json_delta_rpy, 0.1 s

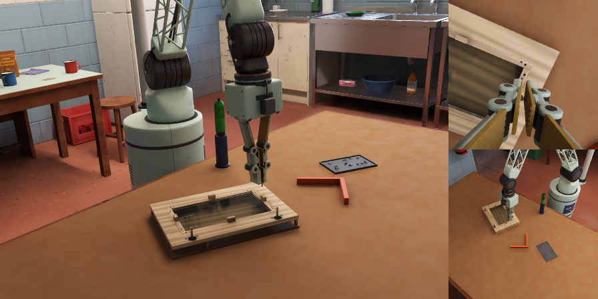R 135 -618 90, 1 -4 -100, 95 32 0, 5. Base. Camera -254 -1656 574, 26 90 -35, 95 -30 -5

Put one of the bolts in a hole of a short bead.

{"arm": {"position": {"x": -1.7, "y": 4.7, "z": -2.1}, "grip": 0.00}}
